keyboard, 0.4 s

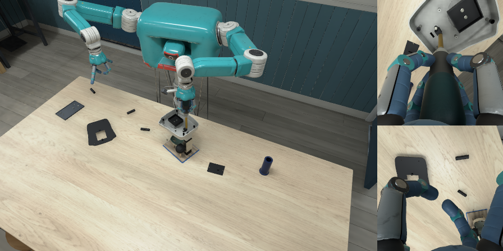R -462 779 1088, 0 100 0, 96 0 -30, 12, tips 0 -12 111, 96 0 109, 0 13 112, -95 0 109. L -20 761 801, 1 100 2, -80 -1 60, 22, tips 0 20 122, 17 0 122, 0 -16 123, -18 0 123. Base. Camera 1079, -1 74 67, 100 1 0

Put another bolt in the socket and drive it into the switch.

L> d1 f5 w1 x15 index 0 0 1
